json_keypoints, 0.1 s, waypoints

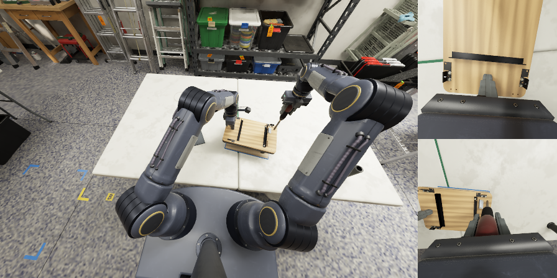R 579 -348 252, 2 0 -100, -1 -100 0, 35. L 560 -90 112, -4 -20 -98, -98 18 0, 0. Base. Camera 41 5 798, 52 5 -85, 10 -100 0
{"right": {"points": [577.0, -348.4, 372.0, 579.4, -320.7, 252.1, 579.0, -375.3, 251.9]}, "left": {"points": [564.5, -66.0, 229.3, 550.0, -88.4, 111.8, 569.7, -92.0, 111.8]}, "base": [0.0, 0.0, 0.000]}

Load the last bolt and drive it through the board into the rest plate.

{"right": {"points": [577.3, -349.4, 368.9, 579.1, -337.7, 249.0, 579.0, -358.0, 248.8]}, "left": {"points": [564.9, -63.9, 224.9, 550.1, -88.4, 108.0, 569.7, -92.0, 107.9]}, "base": [0.0, 0.5, 0.000]}
